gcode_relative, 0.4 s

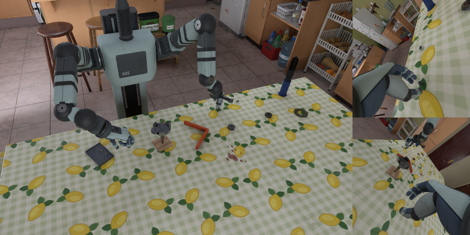R 549 -140 155, -1 0 -100, 3 100 0, 30, tips 12 18 105, 20 61 106, 5 61 105, -8 34 56. L 330 396 33, 0 -1 -100, 74 -68 0, 22, tips 13 -22 105, 20 -57 105, 5 -56 105, -8 -34 55. Base. Camera 1210 -169 882, -69 26 -68, 34 94 1

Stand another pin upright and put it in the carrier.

T1 G91 G1 X0.0 Y0.0 Z0.0 A0.0 B0.0 C0.0 S30.0
T2 G91 G1 X1.8 Y2.9 Z-8.9 A0.0 B0.0 C0.0 S21.8
